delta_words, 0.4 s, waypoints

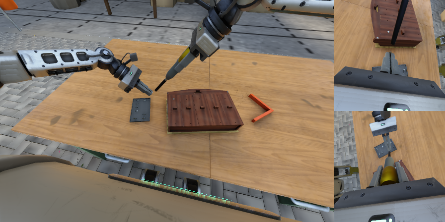R 43 209 336, -56 82 11, 20 0 98, 34. L -81 364 362, 72 68 -15, -20 0 -98, 2. Base. Head 11 55. Camera 1228, 0 82 58, 100 0 0

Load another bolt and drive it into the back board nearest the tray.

R left 10 down 6 away 2 tipaway 0 close 10 L right 0 close 2 B500500500
